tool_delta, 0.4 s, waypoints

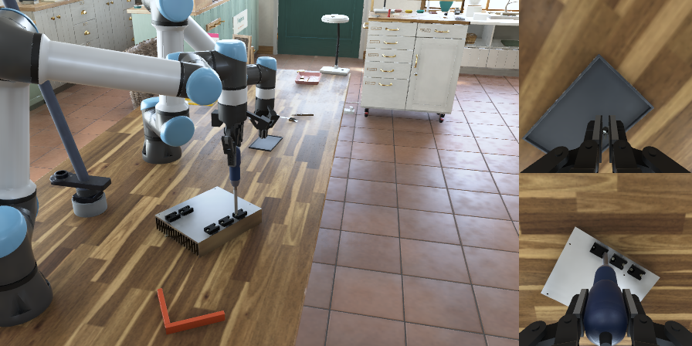R -69 534 1147, 0 100 -1, -22 -1 -98, 34. L 15 722 1767, -5 100 -2, -93 -5 -38, 6. Camera 781, 0 46 89, 100 0 0

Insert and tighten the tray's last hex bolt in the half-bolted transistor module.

R500500505500500500490 L590544487478514522498
